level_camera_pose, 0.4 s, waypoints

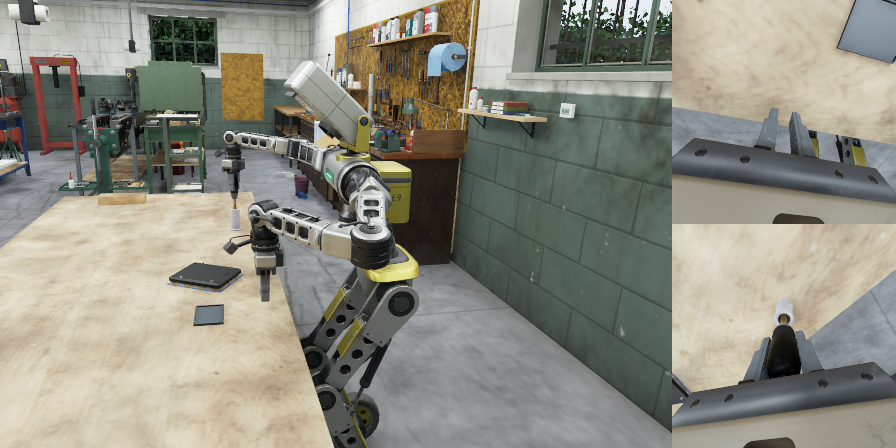R -415 449 2092, 1 100 0, 31 0 95, 33. L -165 523 1172, -1 100 0, -20 0 98, 17. Base. Camera 1395, 1 28 96, 100 -2 0
R396612773501600500531500595033 L459631543499600500480500598017 B500500500

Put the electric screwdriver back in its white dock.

R396623773500600500531500595023
